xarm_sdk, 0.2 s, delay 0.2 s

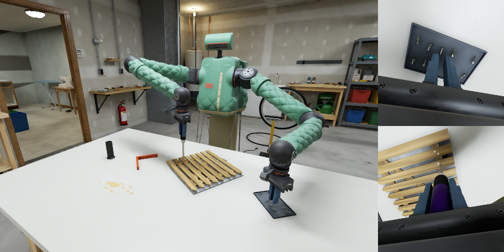R 720 48 189, 0 1 -100, -56 -83 0, 30. L 836 540 33, -1 0 -100, -68 -74 1, 11. Base. Camera 1536 539 539, -83 -46 -31, -48 88 0
right.set_servo_cartesian([720.0, 47.7, 188.9, -179.7, 0.3, -34.2])
right.set_gripper_position(230)
left.set_servo_cartesian([836.0, 540.1, 33.3, 179.6, 0.1, -42.6])
left.set_gripper_position(82)
base.move(0.0, 0.0, 0.0)

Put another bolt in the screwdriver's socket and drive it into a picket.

right.set_servo_cartesian([717.2, 49.9, 185.9, -179.7, 0.3, -34.2])
right.set_gripper_position(150)
left.set_servo_cartesian([836.4, 540.4, 27.7, 179.6, 0.1, -43.1])
